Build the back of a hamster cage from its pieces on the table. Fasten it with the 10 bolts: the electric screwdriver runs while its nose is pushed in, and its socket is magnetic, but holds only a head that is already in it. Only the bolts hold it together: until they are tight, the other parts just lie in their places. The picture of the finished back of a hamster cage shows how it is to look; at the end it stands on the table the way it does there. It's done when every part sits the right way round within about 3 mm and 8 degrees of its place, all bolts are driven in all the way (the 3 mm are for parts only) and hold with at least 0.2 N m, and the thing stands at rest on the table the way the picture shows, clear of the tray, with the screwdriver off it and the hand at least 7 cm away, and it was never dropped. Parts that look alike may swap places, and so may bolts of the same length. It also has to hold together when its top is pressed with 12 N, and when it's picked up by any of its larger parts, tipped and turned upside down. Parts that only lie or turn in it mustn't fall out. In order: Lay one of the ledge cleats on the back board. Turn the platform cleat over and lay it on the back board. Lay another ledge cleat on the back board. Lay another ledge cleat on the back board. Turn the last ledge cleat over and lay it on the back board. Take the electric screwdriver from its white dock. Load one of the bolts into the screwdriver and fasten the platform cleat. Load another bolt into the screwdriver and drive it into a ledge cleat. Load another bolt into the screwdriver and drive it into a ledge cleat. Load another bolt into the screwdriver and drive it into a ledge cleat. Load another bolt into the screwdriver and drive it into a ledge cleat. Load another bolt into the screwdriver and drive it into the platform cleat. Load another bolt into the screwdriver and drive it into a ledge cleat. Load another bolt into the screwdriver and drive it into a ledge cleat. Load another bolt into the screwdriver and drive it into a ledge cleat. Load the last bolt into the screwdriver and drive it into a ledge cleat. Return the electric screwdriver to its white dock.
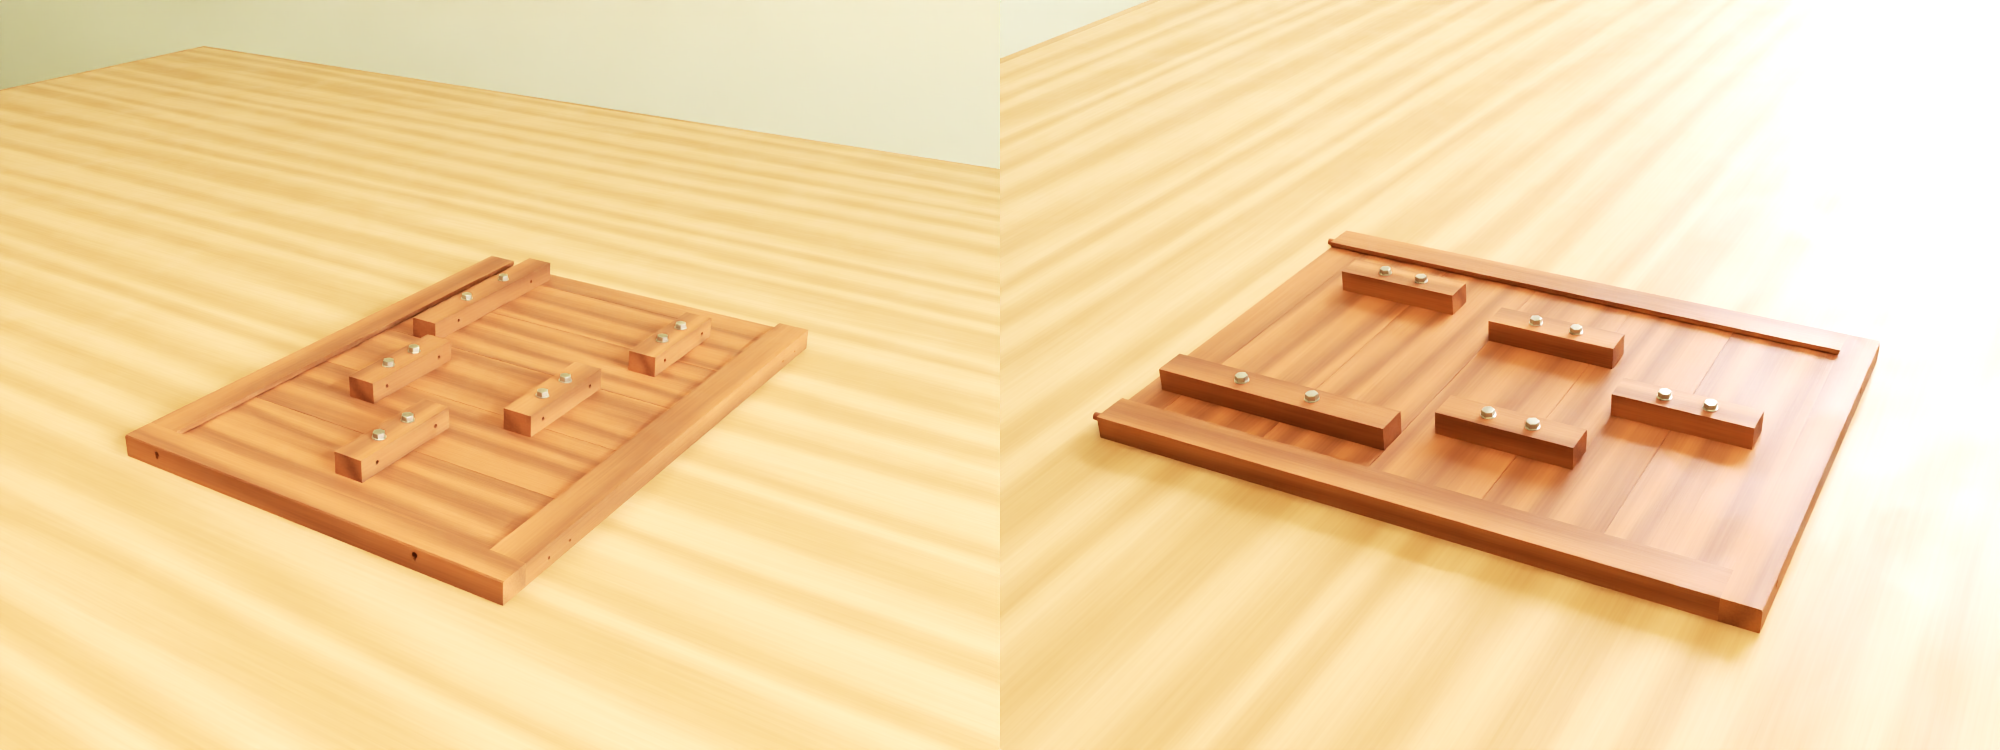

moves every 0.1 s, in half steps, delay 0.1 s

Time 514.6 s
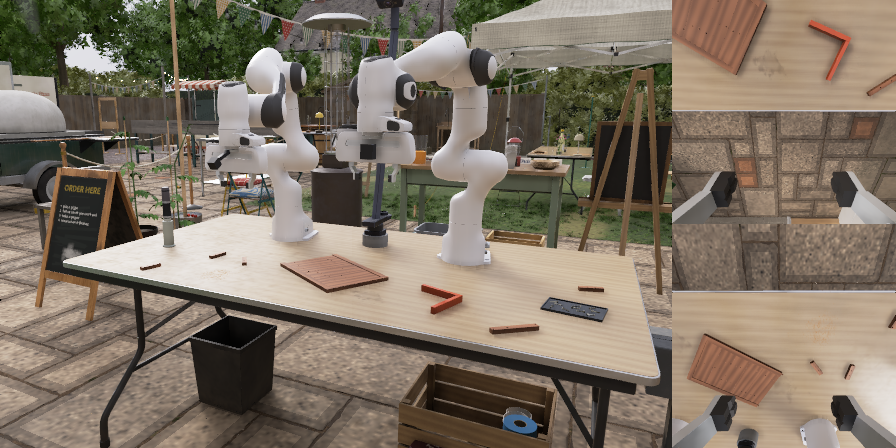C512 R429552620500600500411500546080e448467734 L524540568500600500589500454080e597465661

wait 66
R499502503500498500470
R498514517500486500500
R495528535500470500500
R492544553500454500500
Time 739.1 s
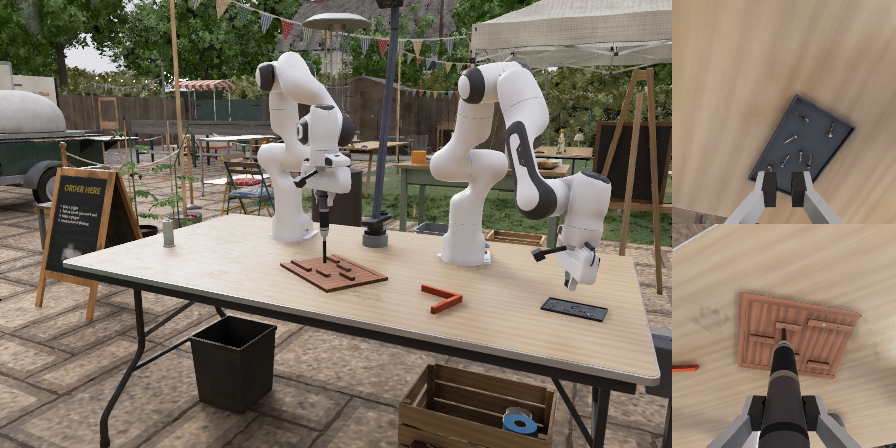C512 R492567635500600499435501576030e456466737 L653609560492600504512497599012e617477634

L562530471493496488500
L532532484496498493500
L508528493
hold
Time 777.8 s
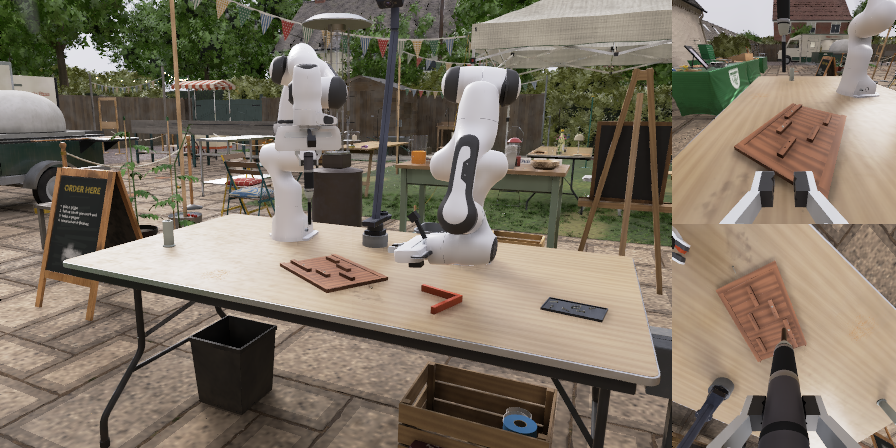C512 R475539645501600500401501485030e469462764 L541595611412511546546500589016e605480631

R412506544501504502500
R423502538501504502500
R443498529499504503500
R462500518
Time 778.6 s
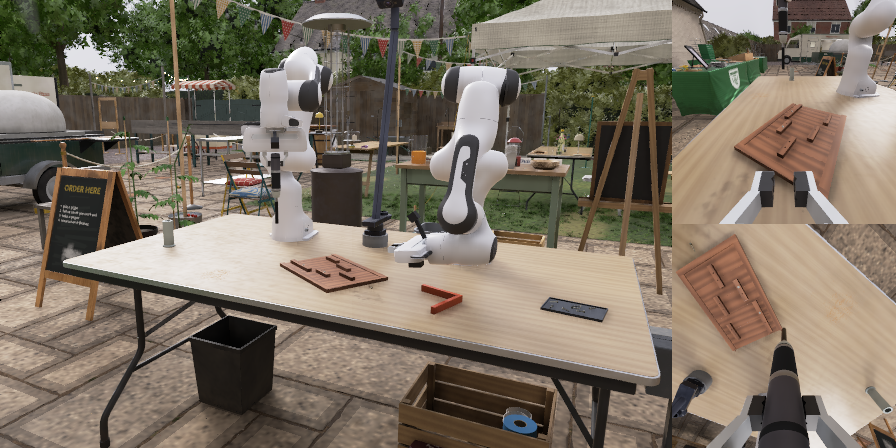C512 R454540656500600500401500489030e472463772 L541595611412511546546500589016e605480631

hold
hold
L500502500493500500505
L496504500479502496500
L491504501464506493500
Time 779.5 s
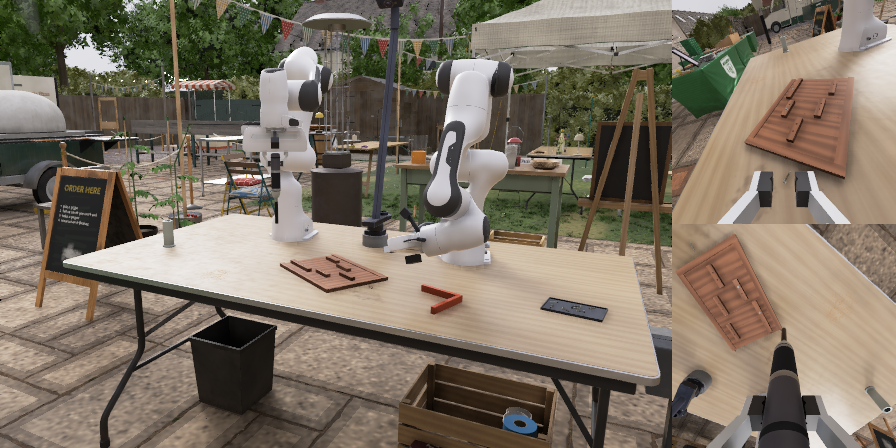C512 R453540655500600500401500489030e472463772 L538597611417535543553530579018e603474640

L485508502444522484500
L485510502446524483500
L486510504446528483500
L485508502449530484500
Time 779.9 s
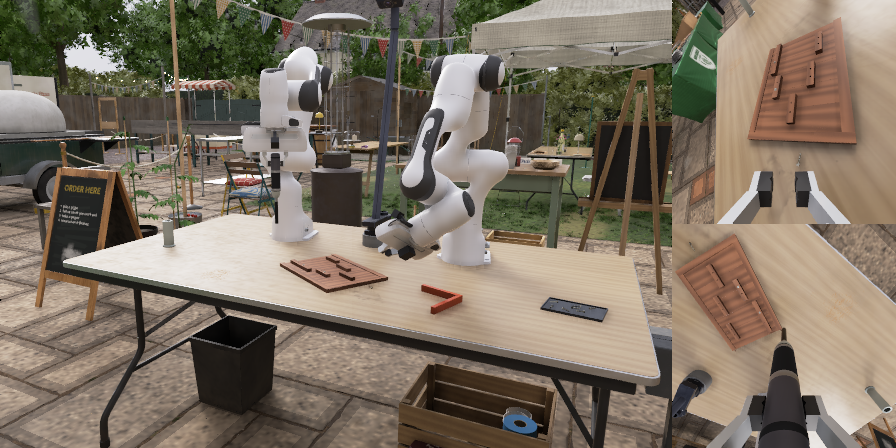C512 R453540655500600500401500489030e472463772 L535599611431563536572552547018e599468652

L485508502452532481500
L485510502454534480500
L485508502455538478500
L487508501456540477500
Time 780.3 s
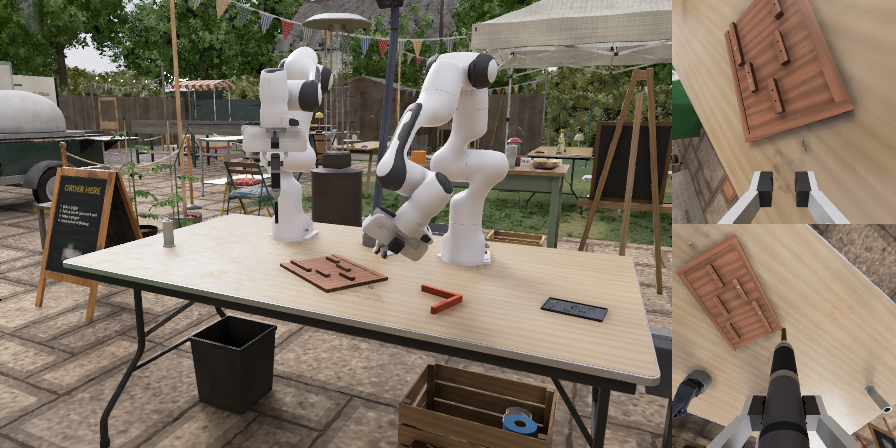C512 R453540655500600500401500489030e472463772 L532601611446580528584552514018e596467656

L487506501461542476500
L487508501463542475500
L487508501466544473500
L487508501469546474500
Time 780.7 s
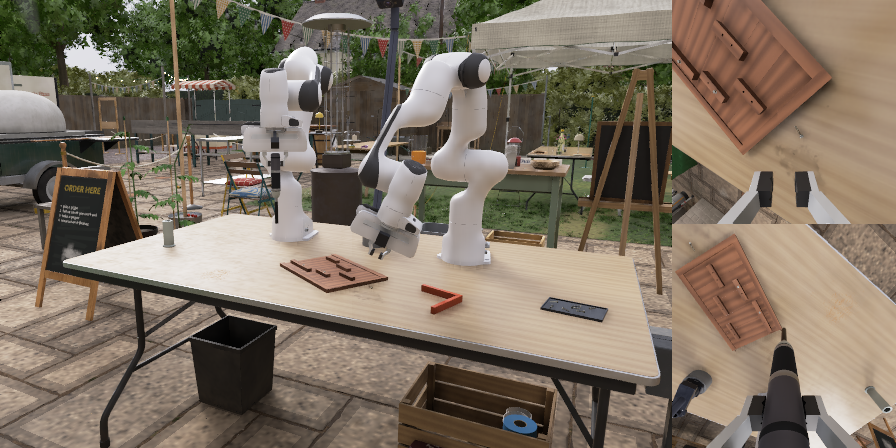C512 R453540655500600500401500489030e472463772 L530602611469594517590535473018e593467659

L488506500472546472500
L488510503475544473500
L489516502479540475500
L493524500486530480500
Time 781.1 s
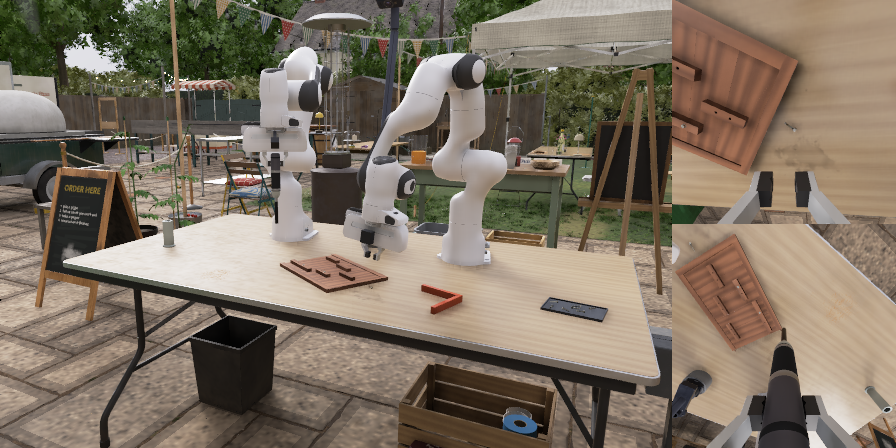C512 R453540655500600500401500489030e472463772 L527604611492600504580509440018e590468659

L497528499494516490500
L500524500498504497500
L500514500
hold
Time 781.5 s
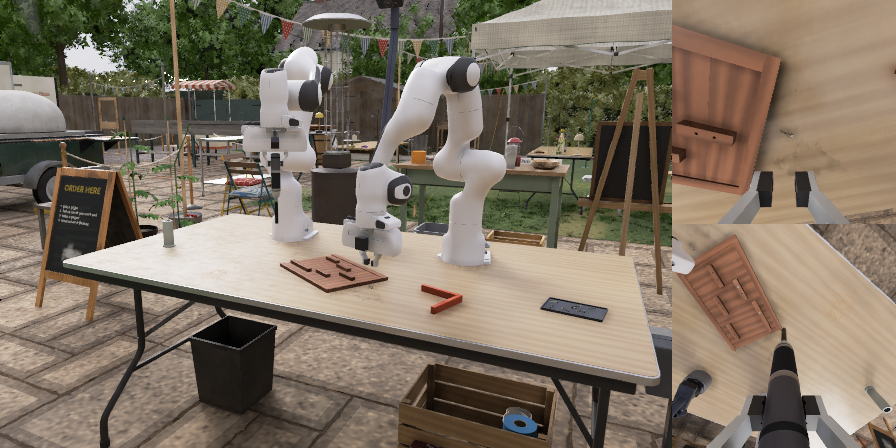C512 R453540655500600500401500489030e472463772 L526609611500600500573500432018e585470657

L500500500
hold
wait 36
L500500500500510500500
L500500500500524500500
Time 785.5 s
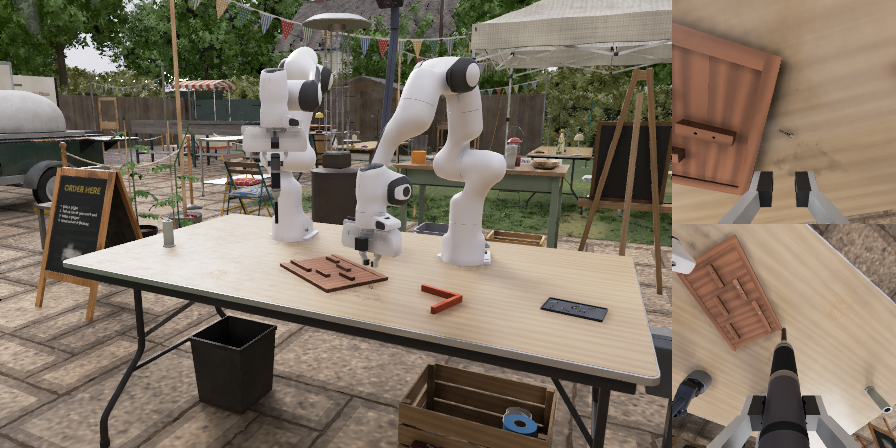C512 R453540655500600500401500489030e472463772 L526609611500600500572500430018e585471656

L501502502500540500500
L501504502500554500500
L501504502500562500500
L500504500500562500500
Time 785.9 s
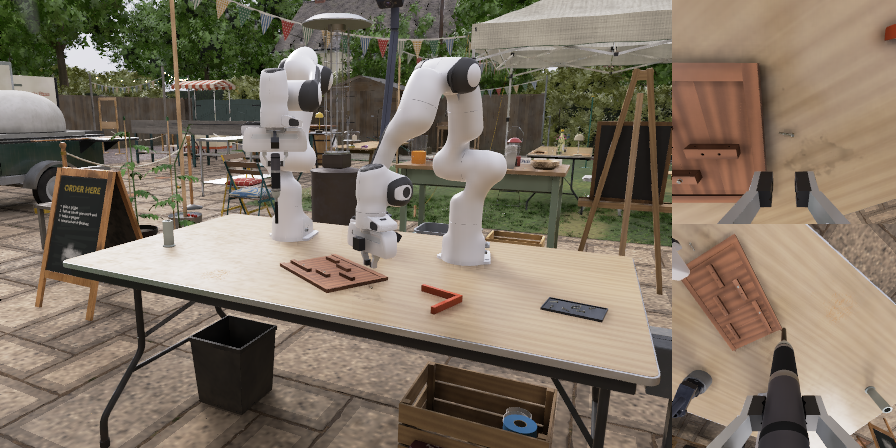C512 R453540655500600500401500489030e472463772 L526609612500600500547500412018e585471655

L501504502500562500500
L501504502500562500500
L501504502500562500500
L500504500500562500500
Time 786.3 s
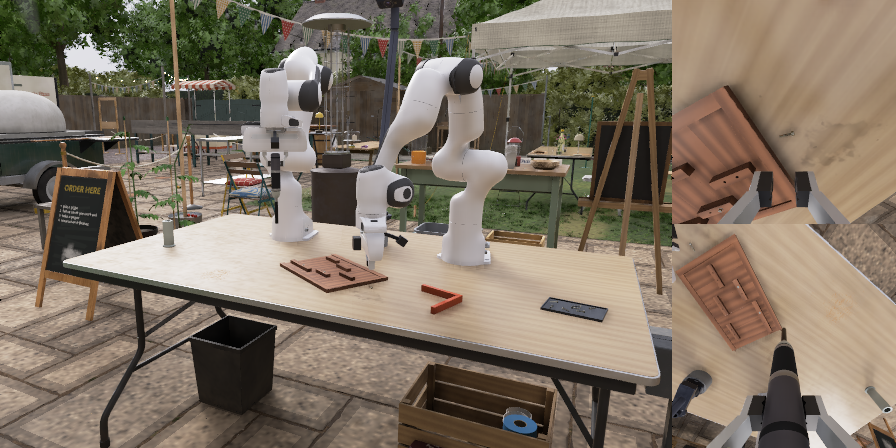C512 R453540655500600500401500489030e472463772 L526610612500600500502500400018e586471653

L500504500501562502500
L500504500501562502500
L499504503500562500500
L499504503500562500500
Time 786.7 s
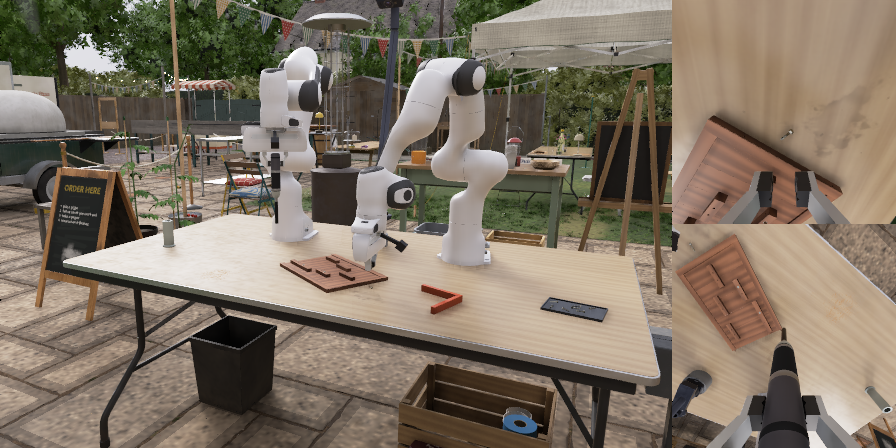C512 R453540655500600500401500489030e472463772 L526611612500600500451500413018e588472651

L500502500500562500500
L500502500500562500500
L498506501500558500500
L499512503500552500500
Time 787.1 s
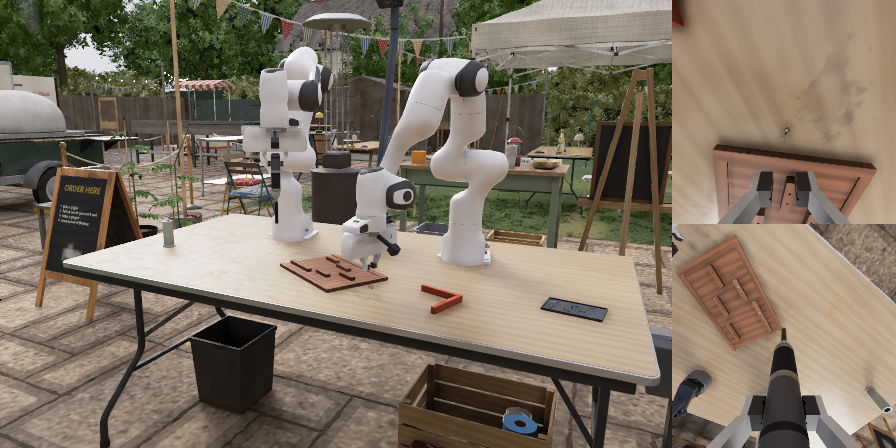C512 R453540655500600500401500489030e472463772 L526612612500600500420500440018e589472649

L500520500500538500500
L499526498500520500500
L502526499
hold
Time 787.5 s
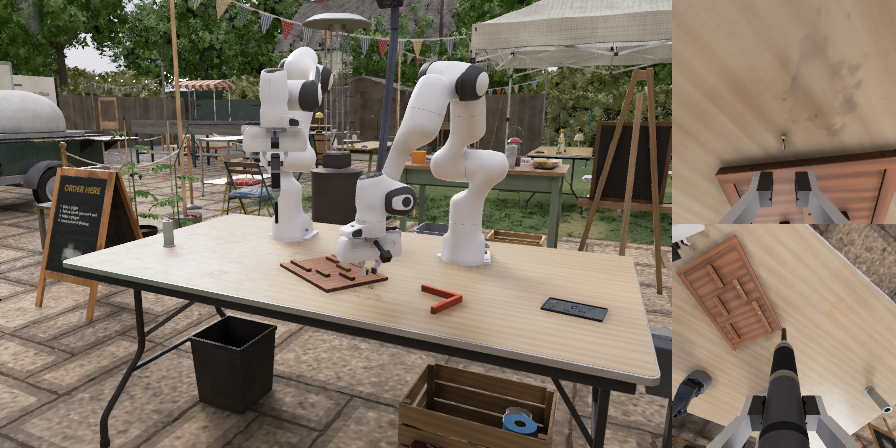C512 R454540655500600500401500489030e472463772 L526617612500600500408500460018e587476644

hold
hold
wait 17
L497506499
L497516499
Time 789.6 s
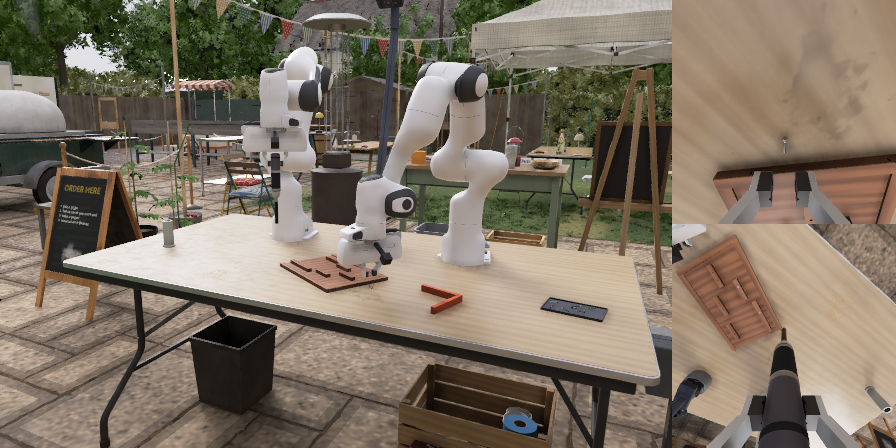C512 R453540655500600500401500489030e472463772 L526617612500600500408500460018e587476644

L498522501
L500522500
L500518500
L500512500
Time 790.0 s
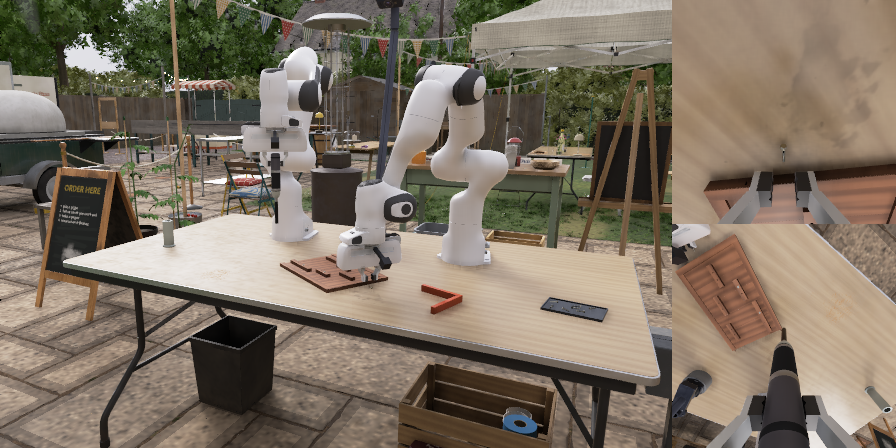C512 R454540655500600500401500489030e472463772 L526621612500600500408500460018e585478641

L500508500
L500508500
L500506500
hold
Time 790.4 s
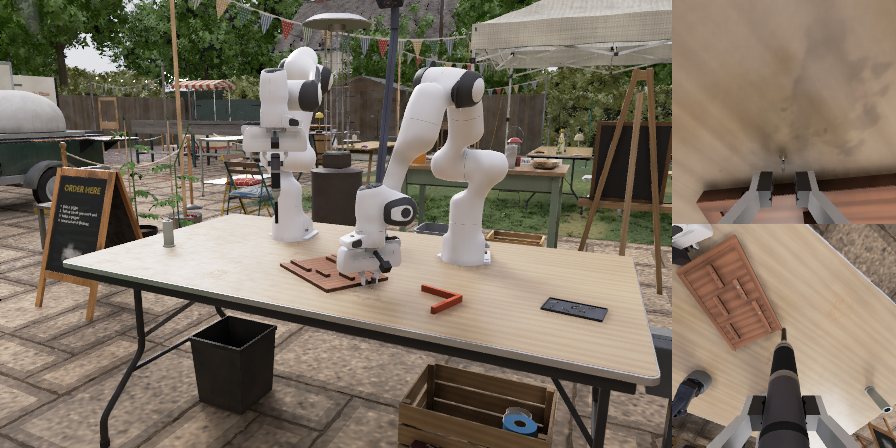C512 R453540655500600500401500489030e472463772 L526623612500600500408500460018e583480640

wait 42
L500502500
L500506500
L500508500
L500506500
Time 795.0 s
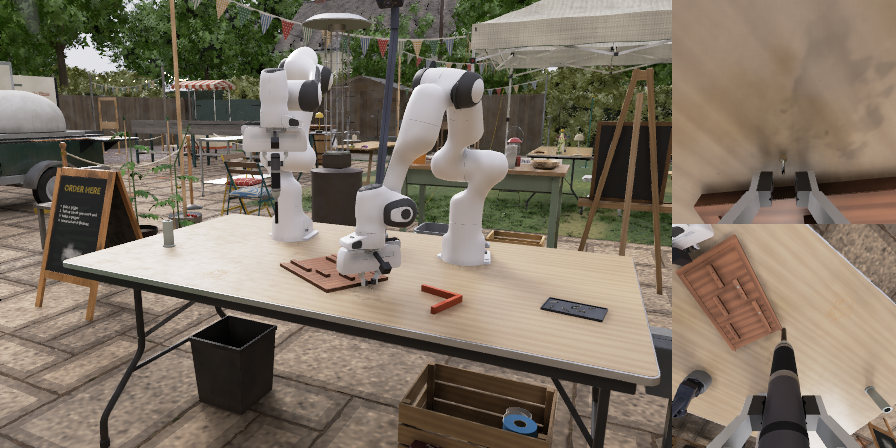C512 R453540655500600500401500489030e472463772 L526624612500600500408500460018e583480640

L502506499
hold
L500504500
L498502501
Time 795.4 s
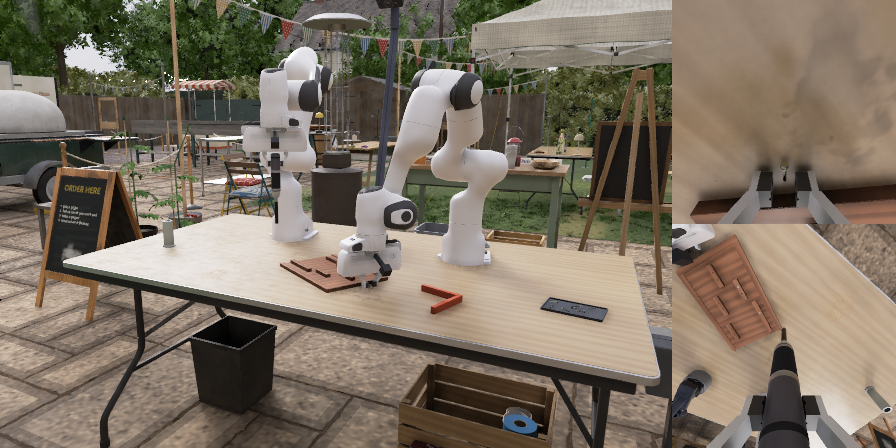C512 R453540655500600500401500489030e472463772 L526625612500600500408500460018e582481639

hold
hold
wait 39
L500500500504500502500
L498500501506500503482
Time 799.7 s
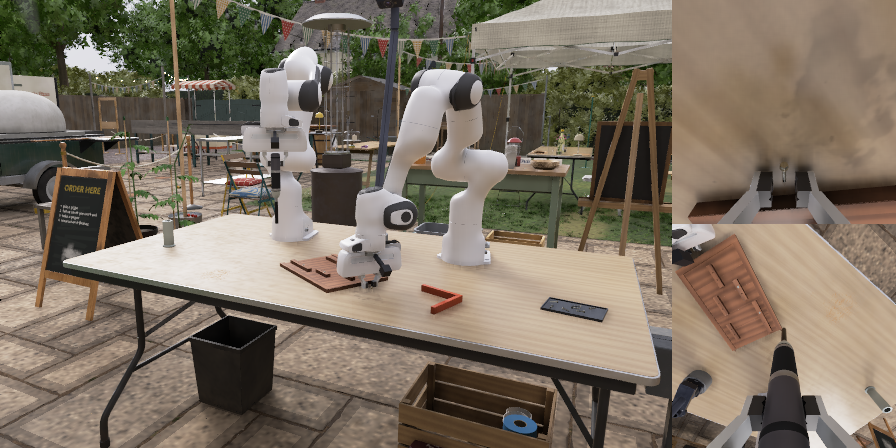C512 R453540655500600500401500489030e472463772 L526626612500600501408500460018e583481638

L500502500506500503500
hold
L502500499
hold
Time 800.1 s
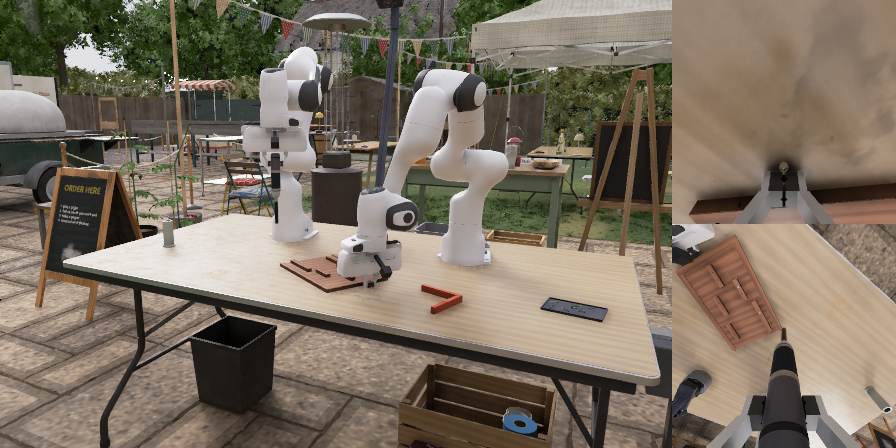C512 R453540655500600500401500489030e472463772 L526626612498600503408500460002e584482637

hold
hold
L500492500
L500484500
L500476500
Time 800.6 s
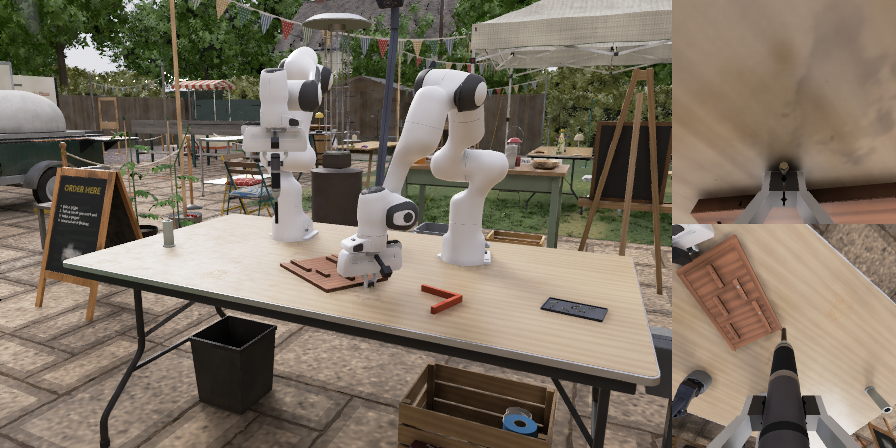C512 R453540655500600500401500489030e472463772 L526624612498600503408500460002e585481638

L501476502
L500482500
hold
hold
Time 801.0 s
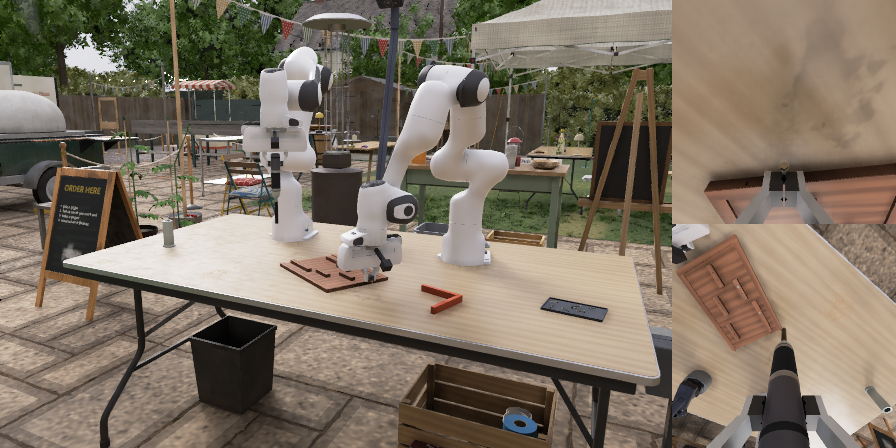C512 R453540655500600500401500489030e472463772 L526621612498600503408500460002e587478640

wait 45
L500498500
L500480500502488503500
L503460501506474506500
L504448500511454512500
